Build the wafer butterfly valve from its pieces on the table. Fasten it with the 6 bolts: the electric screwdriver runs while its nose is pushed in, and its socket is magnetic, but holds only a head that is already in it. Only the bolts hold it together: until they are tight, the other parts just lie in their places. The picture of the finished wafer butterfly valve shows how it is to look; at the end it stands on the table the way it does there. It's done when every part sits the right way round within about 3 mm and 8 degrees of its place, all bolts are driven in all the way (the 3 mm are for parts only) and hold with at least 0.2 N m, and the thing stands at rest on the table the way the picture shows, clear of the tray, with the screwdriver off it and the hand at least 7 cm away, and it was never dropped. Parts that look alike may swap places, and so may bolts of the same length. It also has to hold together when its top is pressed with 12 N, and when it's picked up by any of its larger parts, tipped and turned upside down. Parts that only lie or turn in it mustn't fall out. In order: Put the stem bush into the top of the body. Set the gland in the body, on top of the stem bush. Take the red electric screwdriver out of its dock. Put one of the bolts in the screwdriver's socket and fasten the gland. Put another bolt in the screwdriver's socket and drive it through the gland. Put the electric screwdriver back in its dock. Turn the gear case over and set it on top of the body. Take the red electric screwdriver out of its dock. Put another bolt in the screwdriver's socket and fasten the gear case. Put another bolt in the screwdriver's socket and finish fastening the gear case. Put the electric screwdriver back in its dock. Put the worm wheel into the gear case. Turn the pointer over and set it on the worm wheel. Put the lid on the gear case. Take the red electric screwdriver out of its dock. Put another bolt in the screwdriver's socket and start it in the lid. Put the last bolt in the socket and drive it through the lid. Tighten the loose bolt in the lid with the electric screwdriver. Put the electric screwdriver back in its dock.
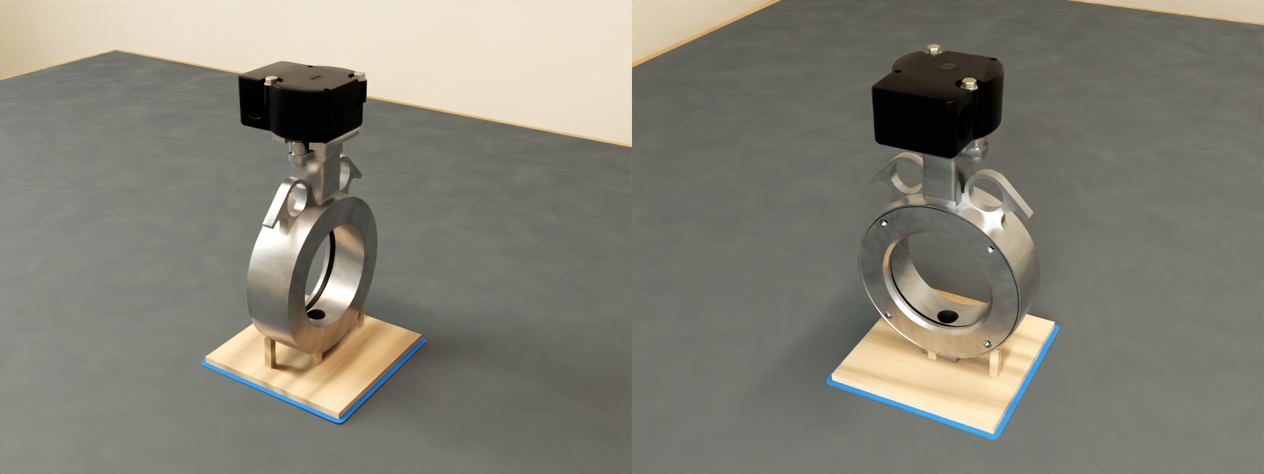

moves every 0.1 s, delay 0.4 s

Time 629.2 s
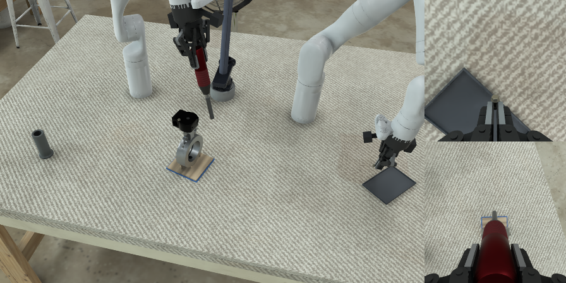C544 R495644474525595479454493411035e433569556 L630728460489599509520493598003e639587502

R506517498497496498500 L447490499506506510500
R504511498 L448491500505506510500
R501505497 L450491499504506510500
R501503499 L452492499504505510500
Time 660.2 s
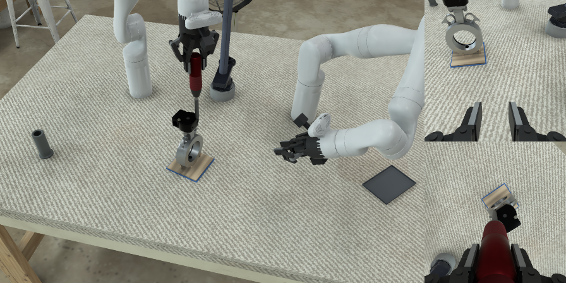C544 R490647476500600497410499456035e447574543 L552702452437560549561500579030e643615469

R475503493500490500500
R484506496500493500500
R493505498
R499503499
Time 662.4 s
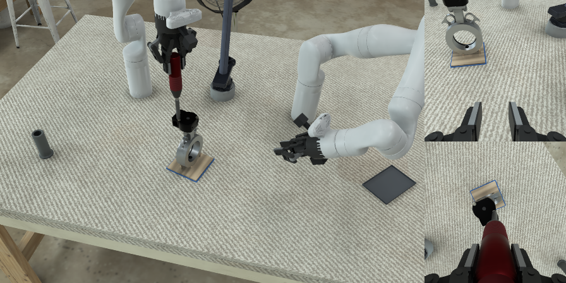C544 R476645472501600498420499440035e441573544 L552702452437560549561500579030e643615469

R500506499
hold
R500504500
R500505500
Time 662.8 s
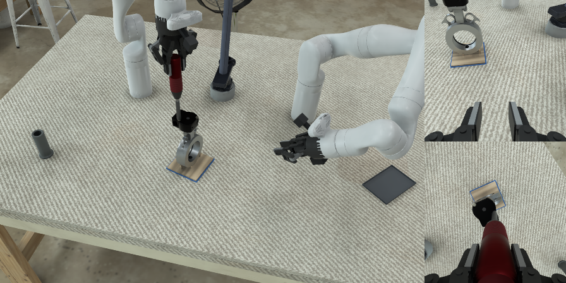C544 R476647472500600497420499439035e441573544 L552702452437560549561500579030e643615469

R500505500
R500506500
hold
hold
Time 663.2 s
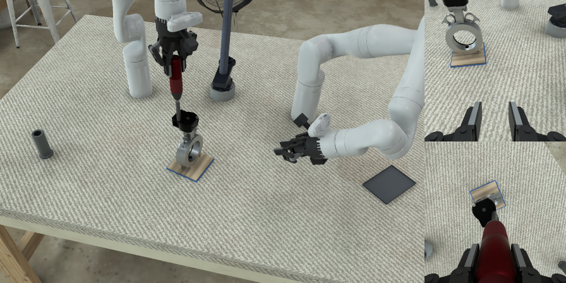C544 R476647472500600497420499439035e441573544 L552702452437560549561500579030e643615469

R500505499
R500506499
R500506500
hold
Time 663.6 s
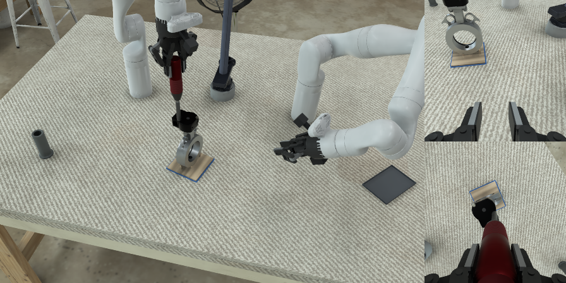C544 R476648472500600497420499439035e441573544 L552702452437560549561500579030e643615469

hold
hold
R500506499
hold
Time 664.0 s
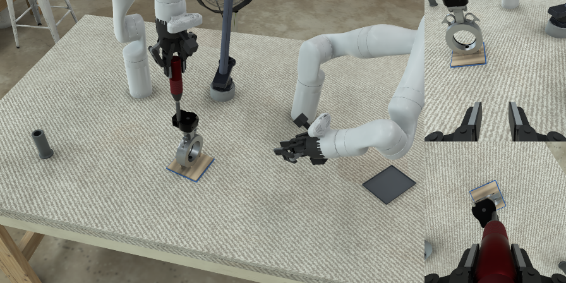C544 R476648472501600497420499439035e441573544 L552702452437560549561500579030e643615469

hold
R500505500
R500506500
hold
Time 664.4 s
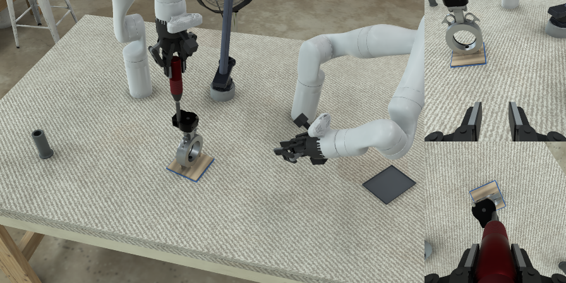C544 R476648472501600497420499439035e441573544 L552702452437560549561500579030e643615469

hold
hold
hold
R500506500
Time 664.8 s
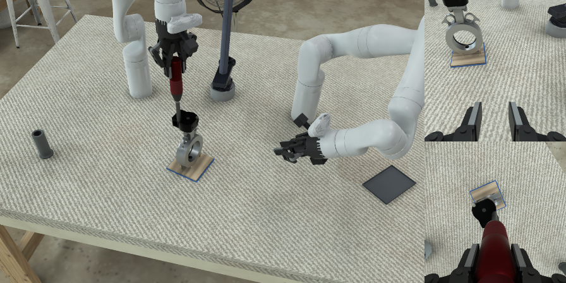C544 R476648472501600497421499439035e441573544 L552702452437560549561500579030e643615469

hold
hold
hold
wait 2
Re492501494
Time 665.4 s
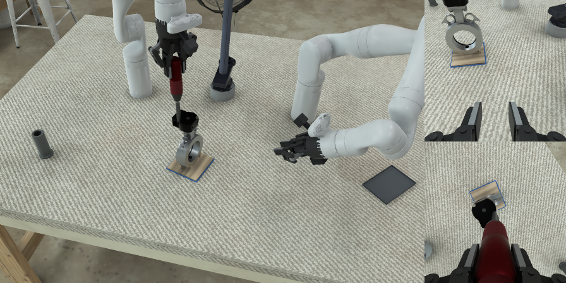C544 R476648472501600497420499439035e441573544 L552702452437560549561500579030e643615469

hold
hold
hold
hold
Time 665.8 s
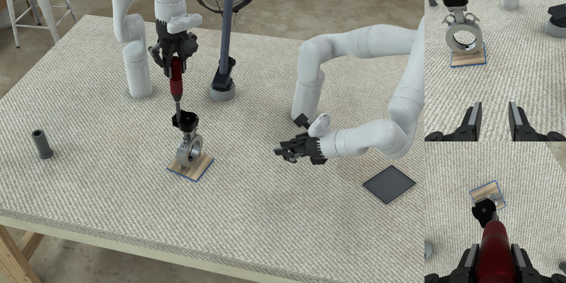C544 R476648472500600497420499439035e440573544 L552702452437560549561500579030e643615469

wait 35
R500505499
R500501499
R500497500
R499492500
R496486500500501500500
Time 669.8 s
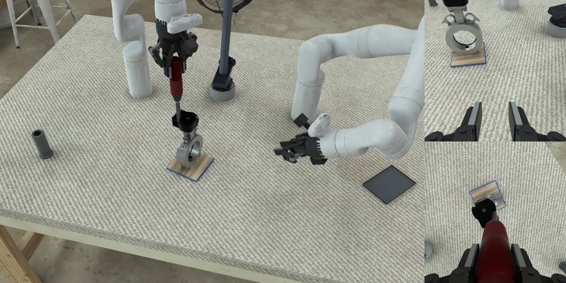C544 R476648472501600497420499439035e439573543 L552702452437560549561500579030e643615469

R487482501500502500500
R476488503500503500500
R465498504500505500500
R456503506500506500500
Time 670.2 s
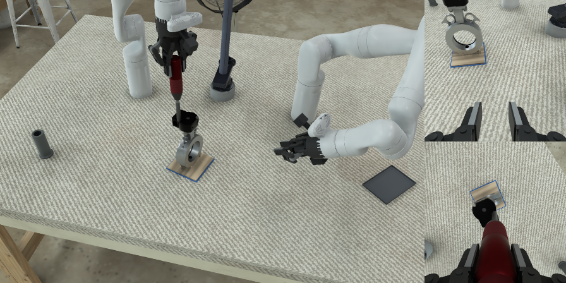C544 R476645472501600498420499440035e439573543 L552702452437560549561500579030e643615469

R451507506500506500500
R449508506500506500500
R449507505500506500500
R449507505500507501500
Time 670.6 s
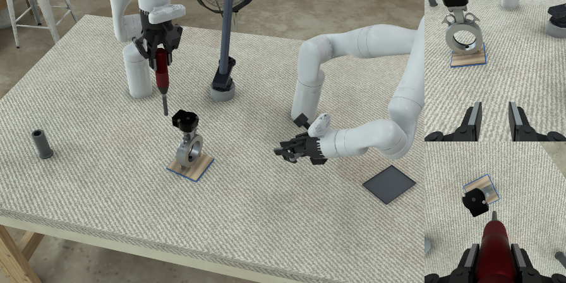C544 R462643474500600497416499445035e434571549 L552702452437560549561500579030e643615469

R449507506500507501500
R449507506500506500500
R450507505500506500500
R453507504500506500500
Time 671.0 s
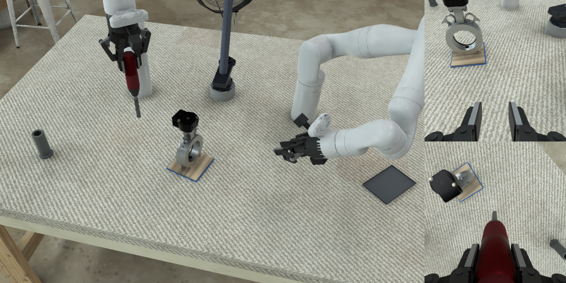C544 R440647476500600497412499453035e429569556 L552702452437560549561500579030e643615469

R453507505500506501500
R451507505500506501500
R450508506500507500500
R449508506500507500500
